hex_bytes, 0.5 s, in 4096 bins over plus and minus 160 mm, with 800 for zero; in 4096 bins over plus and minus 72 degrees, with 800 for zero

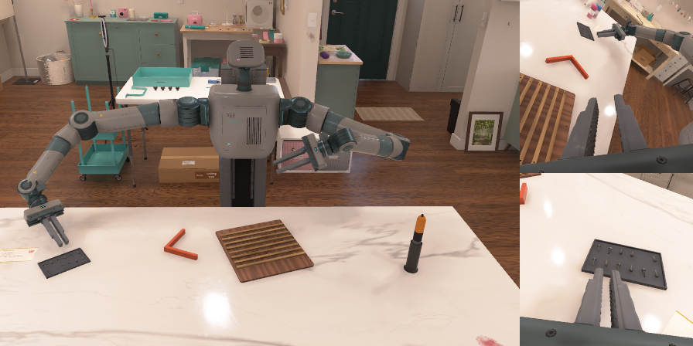R -678 982 1360, 64 47 -61, -69 0 -72, 11. L 87 747 1532, -91 42 -3, -33 -65 69, 24. Base. Camera 1775, 1 45 89, 100 -3 0

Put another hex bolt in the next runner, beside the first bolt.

834800890800800800EA0800800800800800800CF1800800800
